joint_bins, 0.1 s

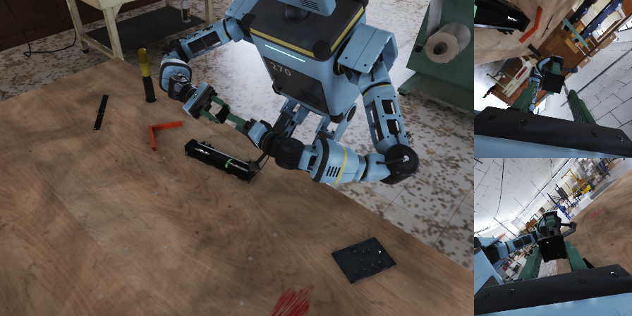R joints 84 44 -64 111 -38 33 -44, 467 -10 215, -1 100 -2, 87 0 -50, 45. L joints 76 49 -54 112 141 -39 -132, 469 55 214, 1 -100 -1, 51 -1 86, 61. Torso joints 359. Base. Camera 1092 661 879, -53 -50 -68, -70 72 1

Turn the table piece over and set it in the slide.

144 125 118 121 118 144 134 81 140 144 114 142 114 144 158 143 128 128 128 128
